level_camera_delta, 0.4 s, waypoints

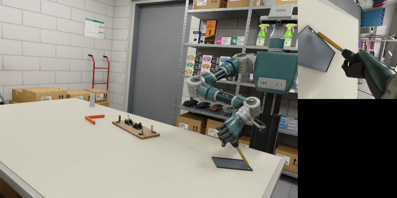R 330 331 942, -63 73 27, -33 6 -94, 0, tips 35 65 102, 20 39 66, 5 38 66, -9 35 61, -22 34 57. Base. Camera 420, 2 18 98, 100 -9 0

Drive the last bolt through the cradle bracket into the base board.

R498535524518530456501t499500500i501508491m500507493r499508496l500507493
